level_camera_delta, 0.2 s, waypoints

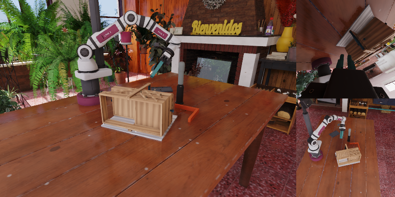R 24 225 938, -55 66 -52, 22 -49 -85, 11. Camera 395, 0 36 93, 100 1 0

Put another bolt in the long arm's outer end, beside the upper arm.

R505520537502528480500
